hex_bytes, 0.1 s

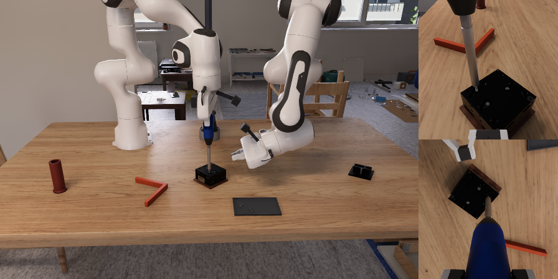R -5 376 1084, 3 100 3, -14 3 -99, 34. L 90 525 1111, -94 33 -3, -3 0 100, 0. Camera 631, 0 38 92, 100 0 0

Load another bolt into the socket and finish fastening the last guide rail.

7FF800813800800800FFF800800801800800800FFB
